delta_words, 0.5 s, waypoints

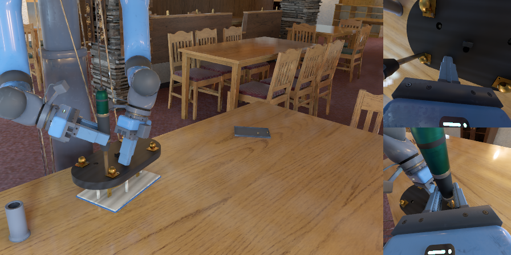R -208 358 794, 90 41 16, 17 1 -98, 30. L -171 457 857, -25 94 -25, 44 34 83, 0. Base. Camera 573, 1 38 92, 100 -3 0

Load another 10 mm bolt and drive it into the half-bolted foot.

R right 1 up 2 away 2 tipaway 0 close 30 L left 1 down 14 away 2 tipaway 1 B500500500
